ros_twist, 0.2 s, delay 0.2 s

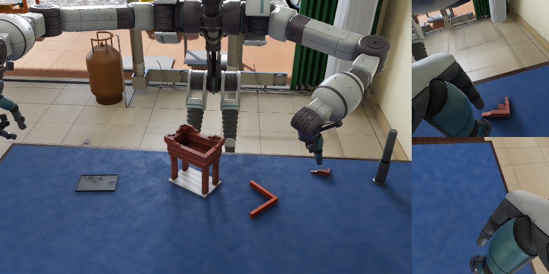R 784 -577 1084, -24 40 -88, 72 -53 -44, 8, tips 22 38 153, 23 79 155, 9 55 93. L 555 427 866, 5 32 -95, 99 10 8, 10, tips 22 -37 153, 23 -79 155, 9 -55 93. Base. Camera 1868 103 1803, -83 -6 -55, -7 100 0

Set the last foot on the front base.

right_twist: {linear: {x: 0.000, y: 0.000, z: 0.000}, angular: {x: 0.00, y: 0.00, z: 0.00}}
right_gripper: {position: 0.008}
right_thumb: {thumb_x: 0.000, thumb_y: 0.000, thumb_z: 0.000}
right_index: {index_x: 0.000, index_y: 0.000, index_z: 0.000}
right_middle: {middle_x: 0.000, middle_y: 0.000, middle_z: 0.000}
left_twist: {linear: {x: -0.032, y: 0.031, z: -0.082}, angular: {x: -0.13, y: 0.12, z: -0.18}}
left_gripper: {position: 0.010}
left_thumb: {thumb_x: 0.000, thumb_y: 0.000, thumb_z: 0.000}
left_index: {index_x: 0.000, index_y: 0.000, index_z: 0.000}
left_middle: {middle_x: 0.000, middle_y: 0.000, middle_z: 0.000}
cmd_vel: {linear: {x: 0.000, y: 0.000}, angular: {z: 0.00}}
